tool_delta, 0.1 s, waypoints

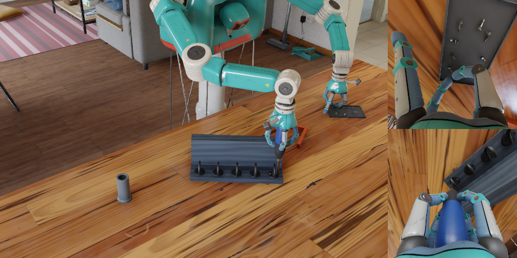R 276 795 1155, 0 100 0, -3 0 100, 28, tips 0 -20 123, 20 0 122, 0 21 123, -22 0 122. L 594 923 1625, 0 100 0, 79 0 -61, 5, tips 0 9 111, 93 0 111, 0 -9 111, -92 0 112. Base. Camera 1702, 0 54 84, 100 0 0

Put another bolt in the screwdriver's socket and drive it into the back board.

R500501506500499499485t501532478i458500464m505458464r539500470 L500500500500500500499t500500501i503500497m500500500r497500497 B500500500
